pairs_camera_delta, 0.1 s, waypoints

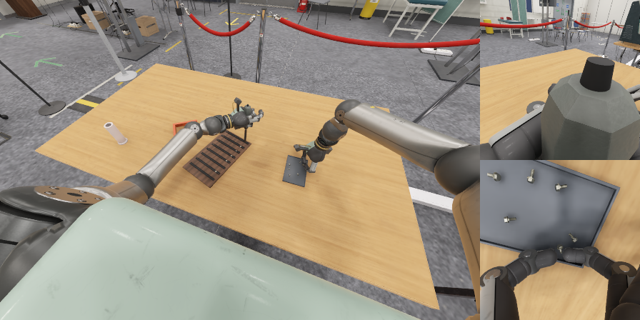R 299 24 753, -12 55 82, -4 -83 55, 6, tips 0 -12 128, 23 102 129, 0 11 131, -23 102 129. L 95 -216 729, 90 -33 28, 43 74 -52, 0, tips 0 -5 137, 23 33 50, 0 16 75, -23 33 49. Base. Head 20 55. Camera 637, 0 -57 -82

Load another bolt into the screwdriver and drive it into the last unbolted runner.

R: position x=+0 y=-1 z=+1 rotation rx=-0.2 ry=+0.4 rz=+0.4 grip=-1 thumb thumb_x=+0 thumb_y=+0 thumb_z=+1 index index_x=+0 index_y=+0 index_z=+0 middle middle_x=+0 middle_y=+0 middle_z=-1 ring ring_x=+0 ring_y=-1 ring_z=+1 | L: position x=-1 y=+8 z=+9 rotation rx=+0.3 ry=+1.3 rz=-0.4 thumb thumb_x=+0 thumb_y=-13 thumb_z=-7 index index_x=-4 index_y=-45 index_z=-29 middle middle_x=+4 middle_y=-26 middle_z=-56 ring ring_x=+4 ring_y=-47 ring_z=-30 | base forward=+0 left=-1 turn_left=+0.0 | head pan=-0.3 tilt=+0.0
